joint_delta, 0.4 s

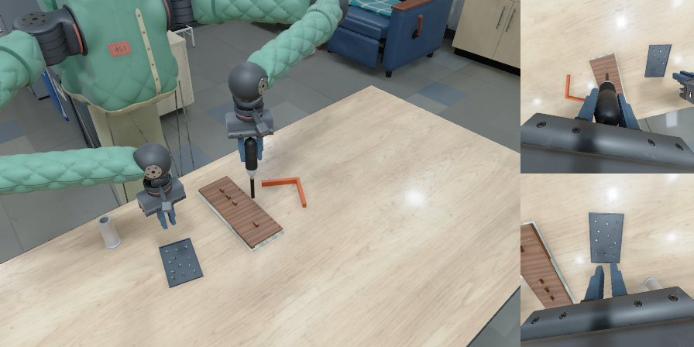R joints 79 51 -90 116 -101 85 67, 686 -207 907, 0 0 -100, -2 -100 0, 13. L joints 97 31 -94 102 -85 88 41, 762 23 1063, 0 -1 -100, -51 -86 0, 33. Torso joints 689. Base. Camera 1422 -450 1693, -61 46 -65, 62 78 -2

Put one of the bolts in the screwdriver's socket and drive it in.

R492489487470492481260496 L500500500500500501500467 B500500500
